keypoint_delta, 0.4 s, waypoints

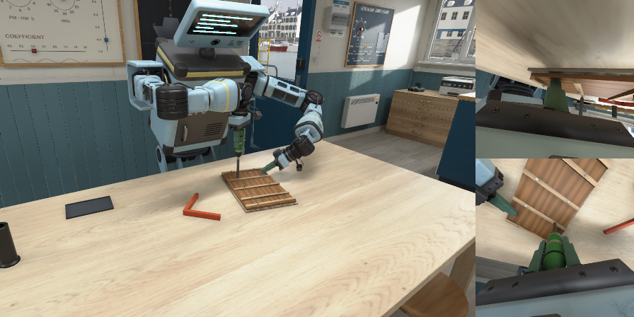R 17 382 1123, 0 100 0, -43 0 -90, 30. L 137 531 1207, -76 63 14, -18 0 -98, 0. Base. Camera 1321, 1 37 93, 100 -3 0

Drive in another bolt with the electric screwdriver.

R501503499486500474511500527 L499505501502502501502502501
